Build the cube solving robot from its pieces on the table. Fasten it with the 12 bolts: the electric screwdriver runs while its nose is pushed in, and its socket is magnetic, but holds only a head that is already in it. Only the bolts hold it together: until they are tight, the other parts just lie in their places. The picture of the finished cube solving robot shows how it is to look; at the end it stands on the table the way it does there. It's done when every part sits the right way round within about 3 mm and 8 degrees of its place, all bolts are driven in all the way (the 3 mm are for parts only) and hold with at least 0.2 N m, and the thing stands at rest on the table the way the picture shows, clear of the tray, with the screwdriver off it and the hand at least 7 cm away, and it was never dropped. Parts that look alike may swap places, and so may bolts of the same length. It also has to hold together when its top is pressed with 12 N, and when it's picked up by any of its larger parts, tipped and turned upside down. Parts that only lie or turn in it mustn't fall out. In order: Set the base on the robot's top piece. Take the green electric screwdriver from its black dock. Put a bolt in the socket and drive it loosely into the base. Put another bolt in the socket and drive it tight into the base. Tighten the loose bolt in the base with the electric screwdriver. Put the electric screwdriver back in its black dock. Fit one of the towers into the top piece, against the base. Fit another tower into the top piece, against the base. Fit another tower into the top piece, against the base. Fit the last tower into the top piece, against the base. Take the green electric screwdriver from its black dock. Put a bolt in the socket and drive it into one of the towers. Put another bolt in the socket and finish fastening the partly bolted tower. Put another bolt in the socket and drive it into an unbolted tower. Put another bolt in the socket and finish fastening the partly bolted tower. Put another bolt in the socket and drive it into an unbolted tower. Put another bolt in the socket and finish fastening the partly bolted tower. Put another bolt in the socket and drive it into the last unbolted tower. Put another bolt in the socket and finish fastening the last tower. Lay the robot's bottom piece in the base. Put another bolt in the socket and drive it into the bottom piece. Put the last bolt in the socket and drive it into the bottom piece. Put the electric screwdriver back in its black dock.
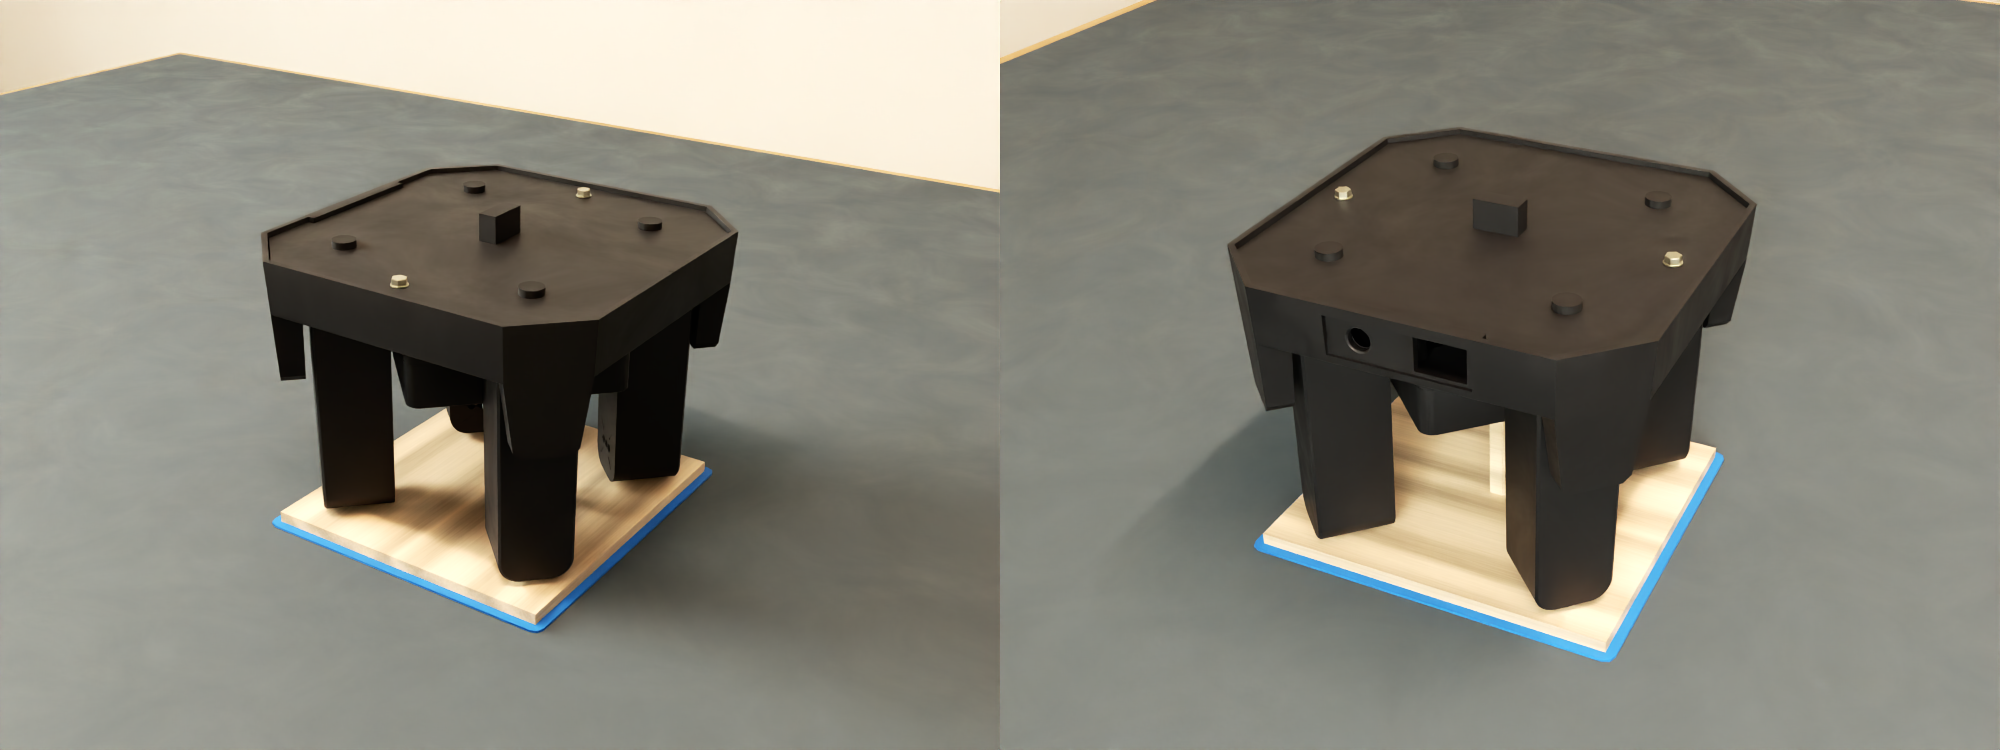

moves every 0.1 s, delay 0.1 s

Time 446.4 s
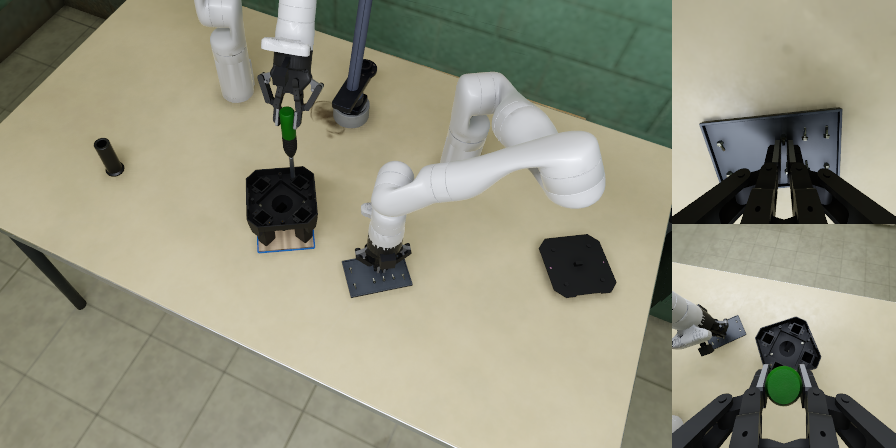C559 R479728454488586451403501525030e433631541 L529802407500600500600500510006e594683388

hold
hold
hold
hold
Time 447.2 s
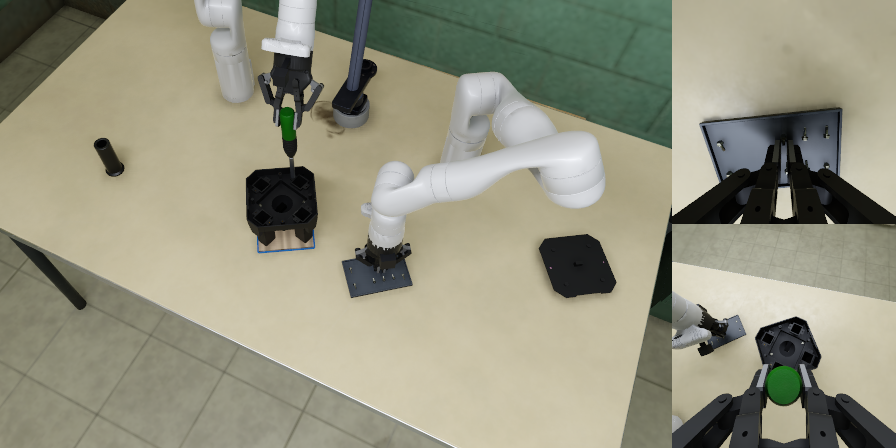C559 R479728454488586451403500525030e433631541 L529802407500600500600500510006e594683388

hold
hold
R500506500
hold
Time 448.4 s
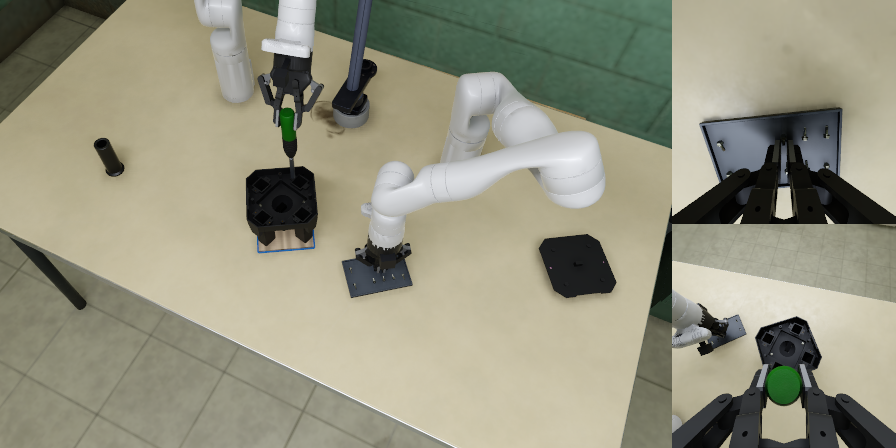C559 R479728454488586450403501525030e433631541 L529802407500600500600500510006e594683388

R500507500
hold
hold
hold
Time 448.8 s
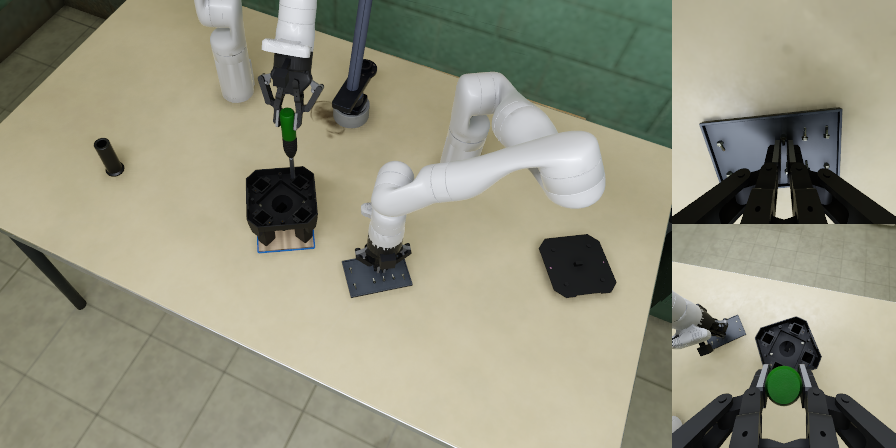C559 R479728454488586451403500525030e433631541 L529802407500600500600500510006e594683388

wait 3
Re504500503
L500501500500500500495
R500505501
R499504501
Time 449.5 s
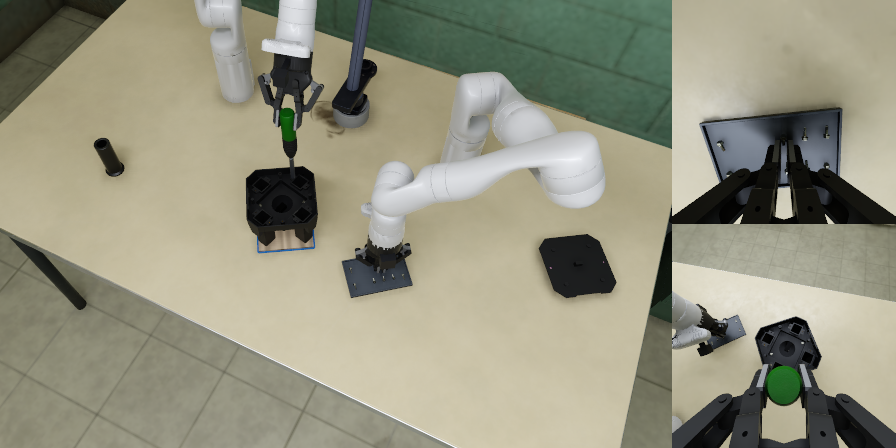C559 R479728454488586451403500525030e434631542 L529802407500600500600500510006e594683388

R500502501
R500501501
R500497501
R500492501
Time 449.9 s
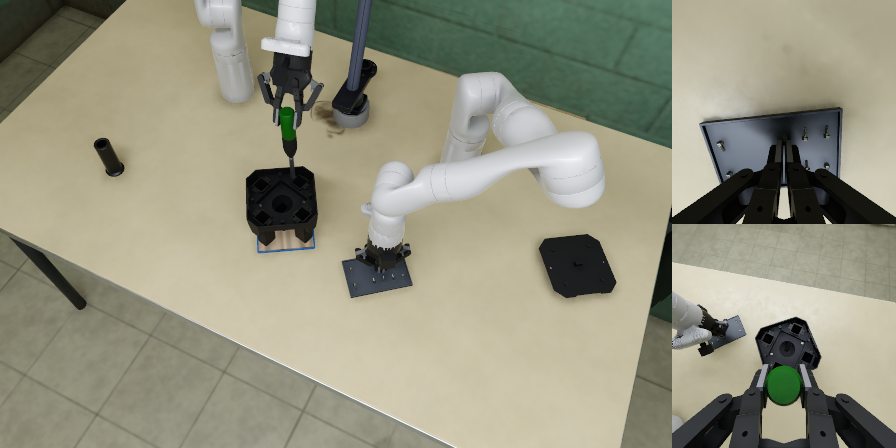C559 R479727454488586450403501525030e434630543 L529802407500600500600500510002e594683388

R500491500
hold
hold
hold
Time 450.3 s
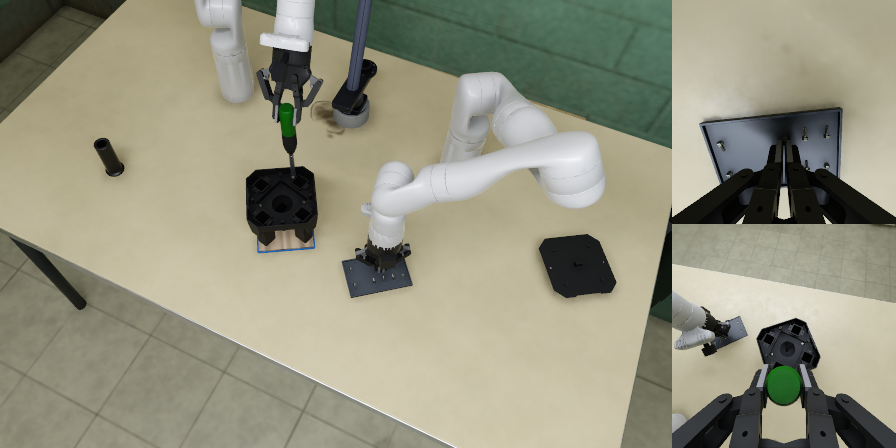C559 R478725454488586451403501525030e434630544 L529802407500600500600500510002e594683388

hold
hold
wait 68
R500498500 L501500500
R500495500 L500497500
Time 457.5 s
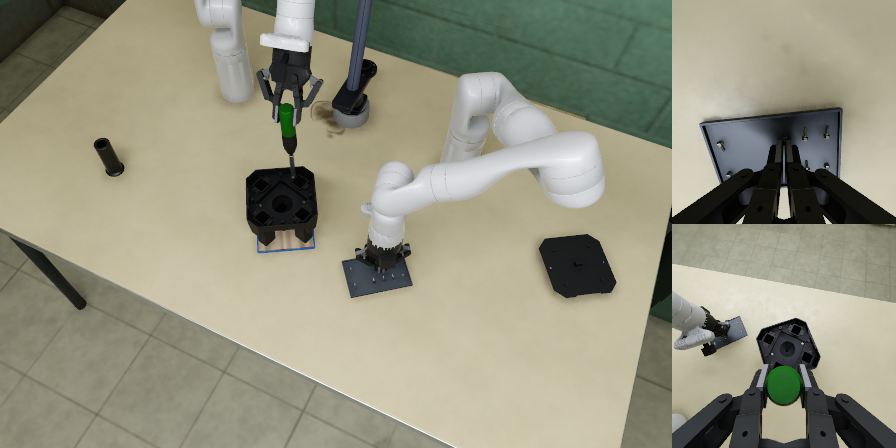C559 R479725454488586450403501525030e434630544 L529802407500600500600500510002e595683388

R501489497 L500492499500499500500
R504484491 L498485499501498502500
R507481483501501500500 L496482499503495505500
R512479475501502500500 L494481500506492509500
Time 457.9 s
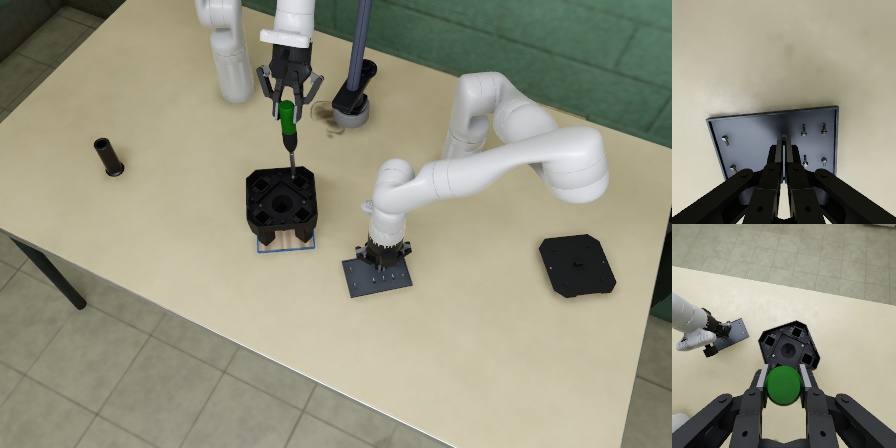C559 R480720451489586451403502525030e434631541 L529798407497600501599502512002e599680390

R516480469500502500500 L492483501509489513500e548513504
R518485464499502500500 L490486501512486517500
R518490460499502500500 L488488501515484519500
R519494459500503500500 L487489500517483520500
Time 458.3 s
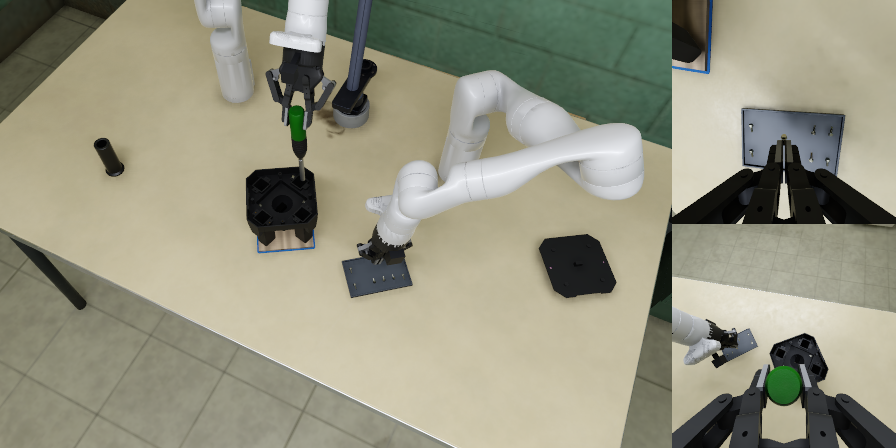C559 R486713437487587452404501528030e437634523 L525791407476596512593519531002e620688392

R519498459 L486490500518483519500
R519504461499502500500 L486491500519484518500
R517508464 L486491501520486518500
R515511470499501500500 L487491500522487517500
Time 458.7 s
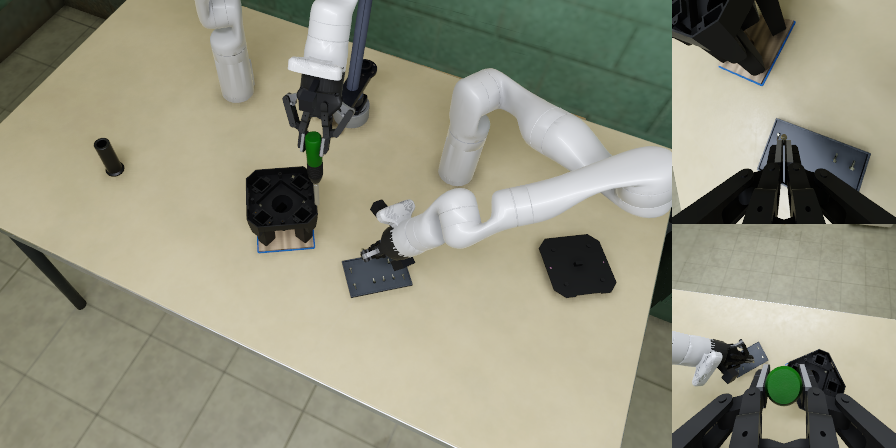C559 R494713420485587452405501532030e445642504 L520787408447580527575530559002e640709394

R510511478 L486490501523488516500
R506510488 L485490501523489516500e523572508
R503506494 L485491502524490516500
L486491501525491515500
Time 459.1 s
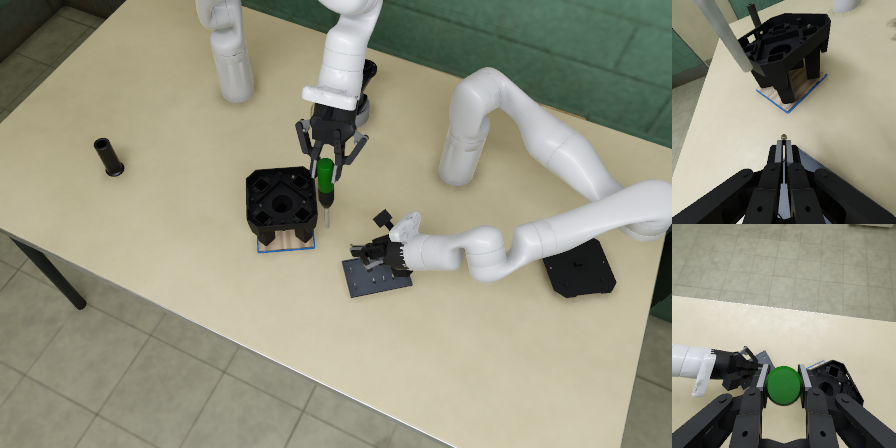C559 R498718412485586452405501532030e449646498 L514783408425554538556522580002e650739397

L485490501523493513500
L483489503520495511500
L483489505515497508500
L485489505509498505500
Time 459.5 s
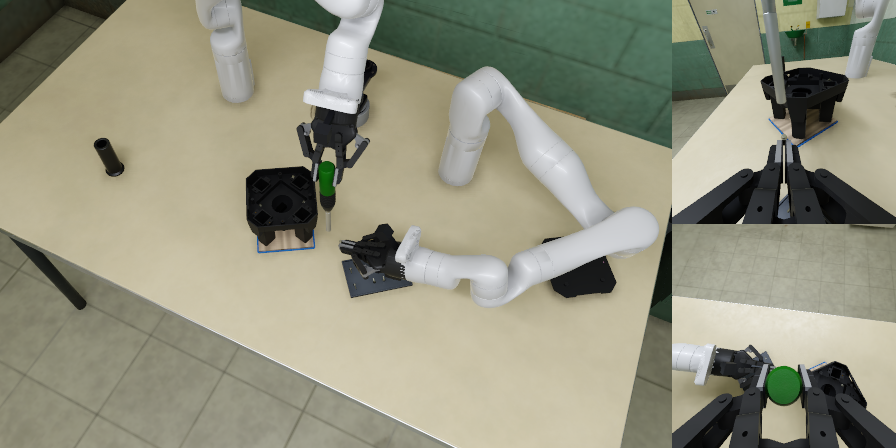C559 R498718411485586452405501532030e449646498 L507778409414526544546504589002e649759400

L488491505504499503500
L492494505
L496498503
L498499501
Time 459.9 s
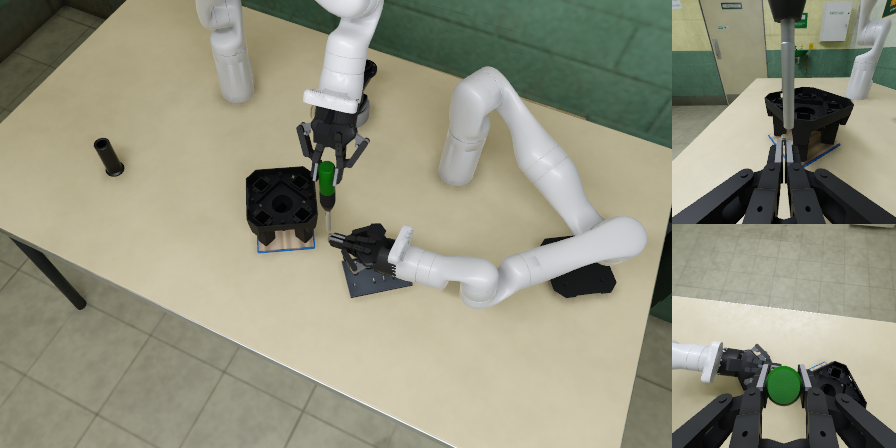C559 R498718411485586452405501532030e449646498 L502775411412520544545500589002e647761399

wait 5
R500500500
hold
hold
hold
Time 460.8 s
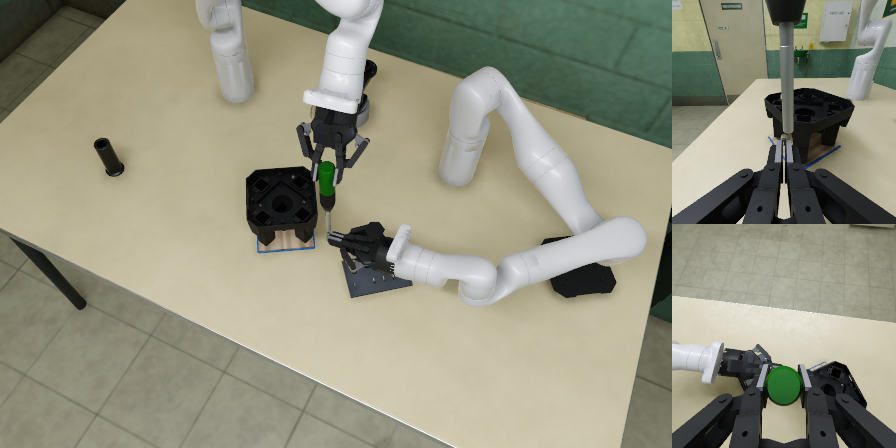C559 R498718411485586452405501532030e449646498 L502775411412520544545500589002e647761399

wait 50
L500500501
L500499502
hold
L500498502
L500497502
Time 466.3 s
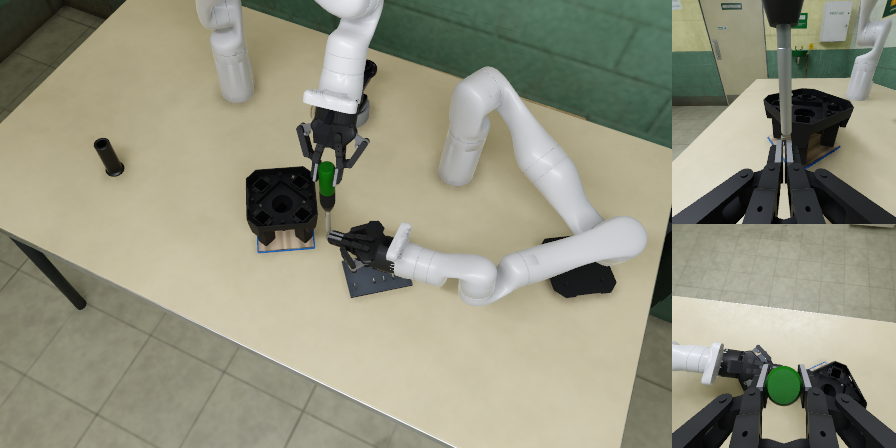C559 R498718411485586452405501532030e449646498 L502774411412520544545500589002e647760399

L500497502
L500497500
L500497500
hold
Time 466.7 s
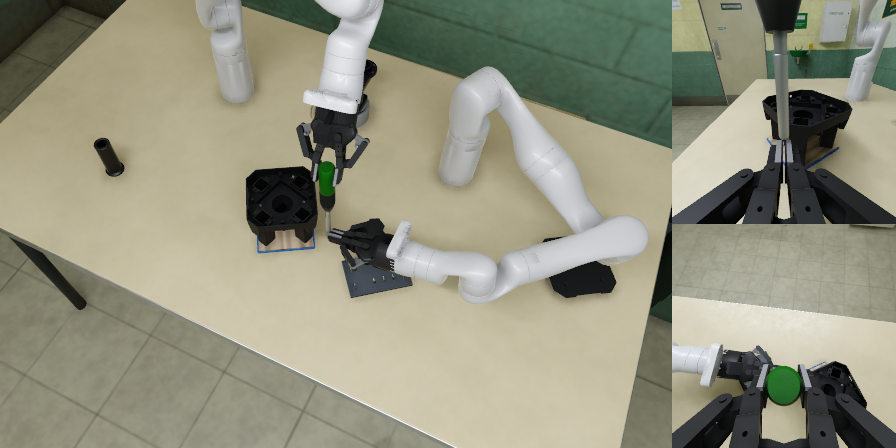C559 R498718411485586452405501532030e449646498 L502773412412520544545500589002e647759398

L500498500
hold
hold
hold
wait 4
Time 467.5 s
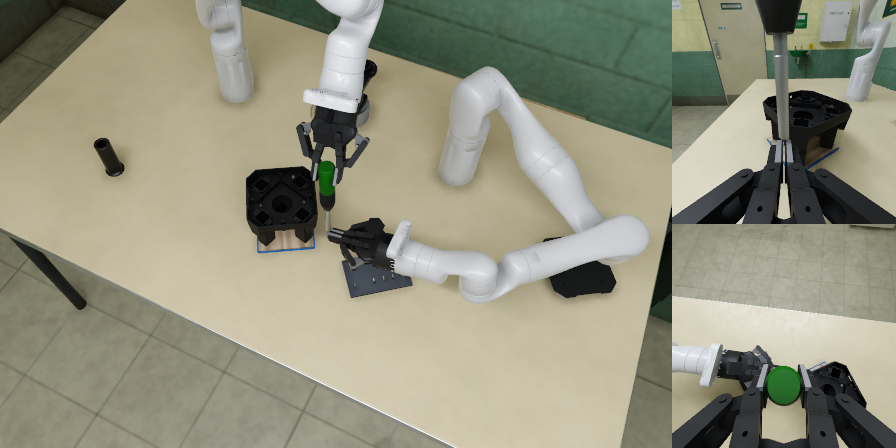C559 R498718411485586452405501532030e449646499 L502773412412520544545500589002e647759398

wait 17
L500499500501500501500
hold
hold
hold
hold
hold
hold
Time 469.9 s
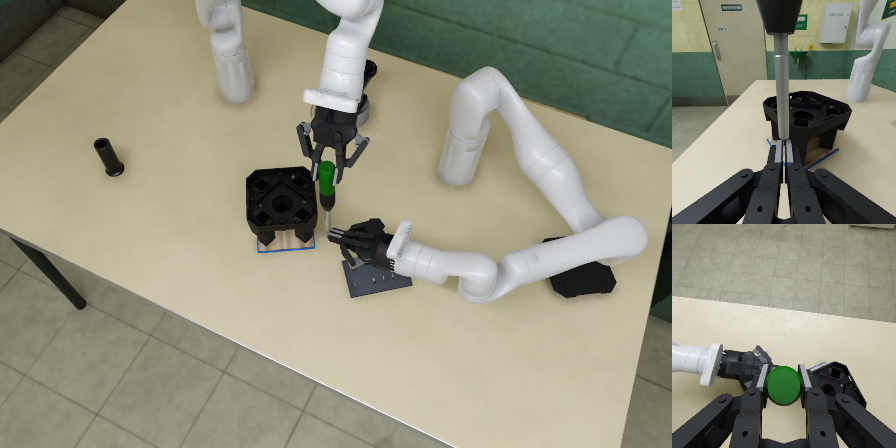C559 R498718412485586452405501532030e449646499 L502773412412520544545500589002e647760399

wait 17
R500500500
R500499500500502500500
R500499500500503500500
R500499500500503500500
R500499500500500500500
R500499499500494500500
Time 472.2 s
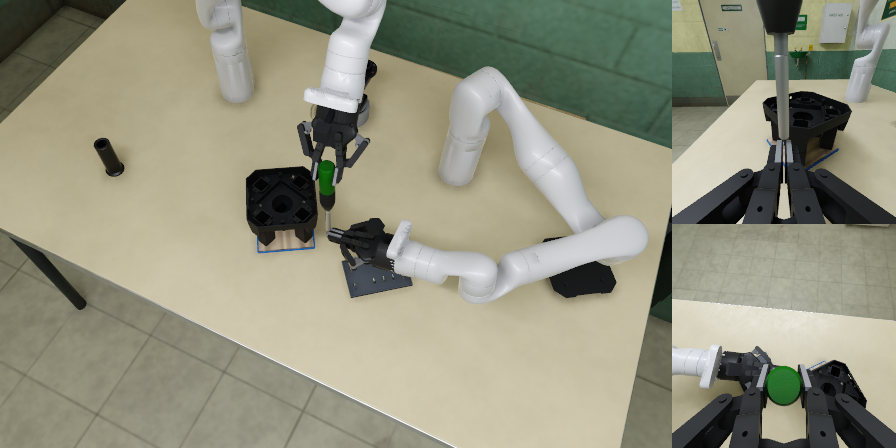C559 R498718412483586452406501535030e450646498 L502773412412519544545500589002e647760399

R500499499500489500500
R500497499500485499500
R501498500500485500500
R501498500500487500500
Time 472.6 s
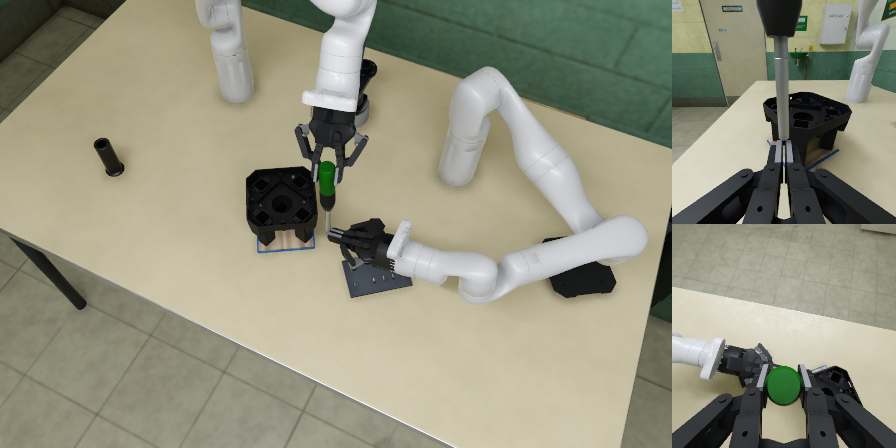C559 R499718411492586450402502518030e443644501 L502773412412519544545500589002e647760399

R501498500500491500500
R500498500
hold
hold
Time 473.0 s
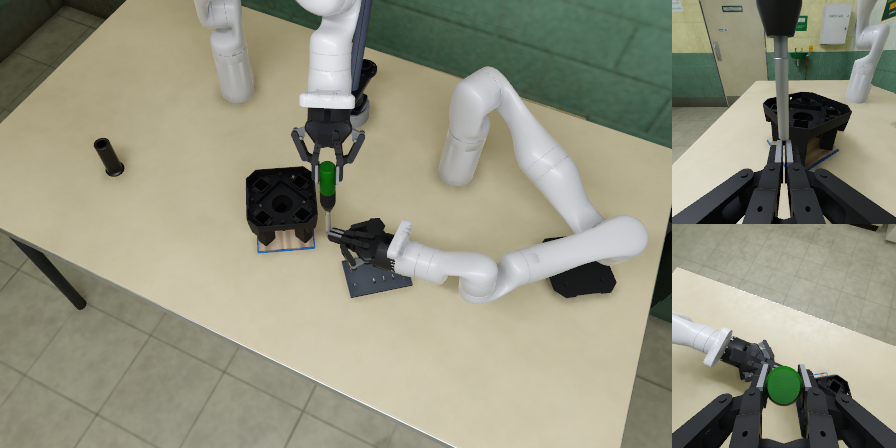C559 R499718411497586450400501508030e441643501 L502773412412519544545500589002e647760399

hold
Re503498505
hold
hold
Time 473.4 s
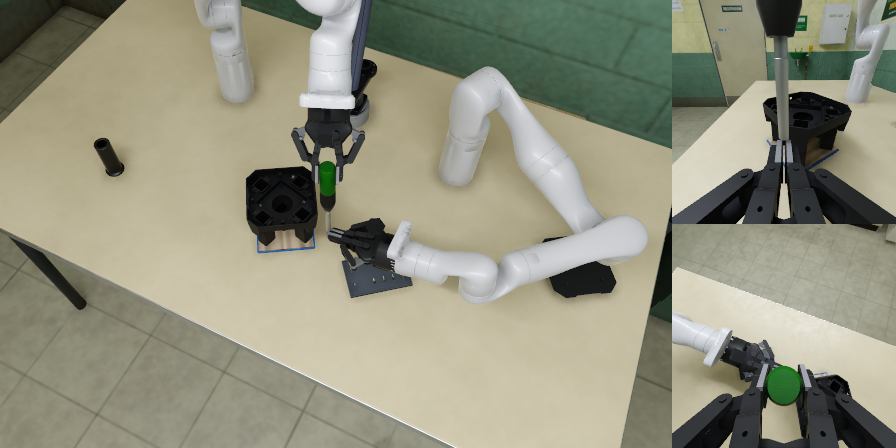C559 R499718411497586450400501508030e441643502 L502773412412519544545500589002e647760399

L500500500
hold
hold
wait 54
L500501500500500499514
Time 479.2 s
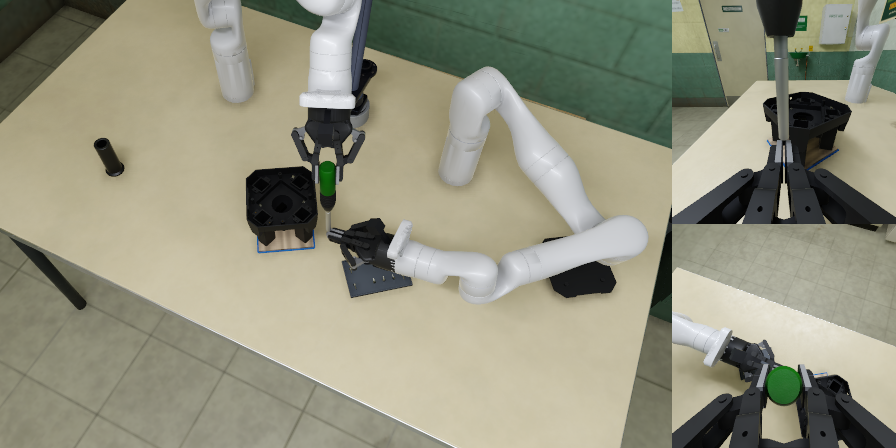C559 R499718411497586450400501508030e442643502 L502773412412519544545500589002e647760399

L500501500500500499504
hold
hold
hold
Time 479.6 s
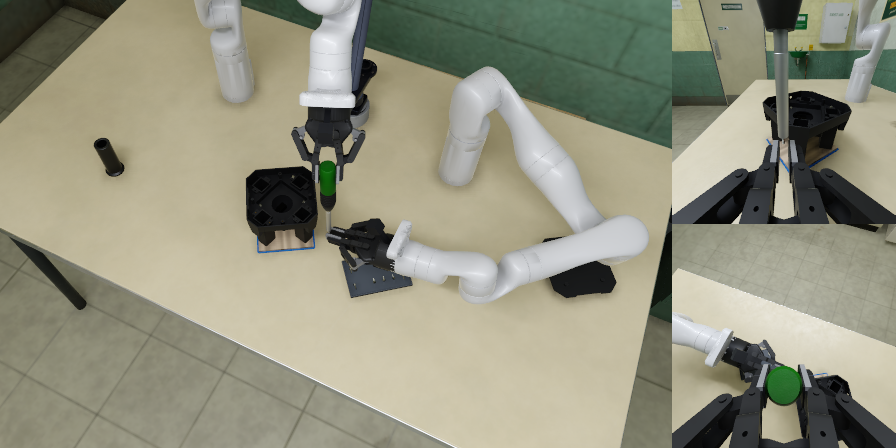C559 R499717411497586449400502508030e441643503 L502773412412520544545500589010e647759398

L503500498
L507501496
L512502493501499498500
R499499501 L515503493504498494500
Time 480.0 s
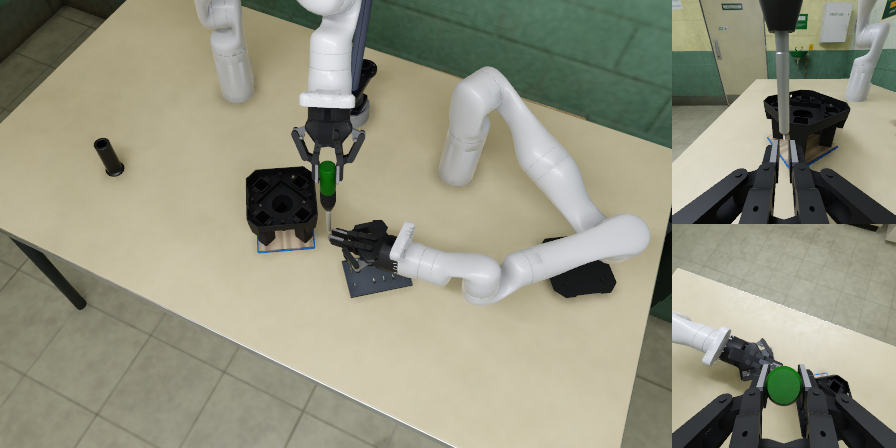C559 R499718411497586449400501508030e441643503 L505773411412521544544499590010e649759400

R498495504 L516504492507497488500
R496491510500501500500 L515506494510495483500
R494487521500503500500 L512506495512493478500
R490488531500505500500 L509507497514491475500
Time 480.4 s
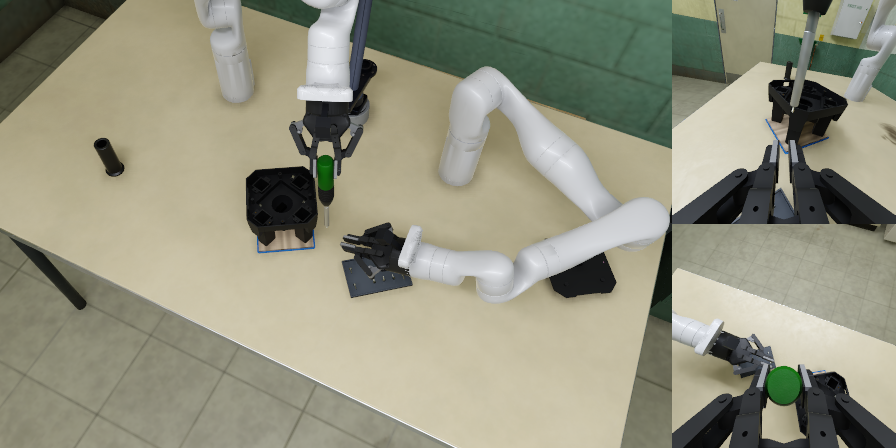C559 R497715416496586450400501510030e440641507 L511776408416535541534476591010e652739399

R487490541499506500500 L506506497514489475500
R484495546499507501500 L507507497513487475500e482430497
R483503548500507501500 L507507497513486475500
R484511544500507501500 L507508497512485476500
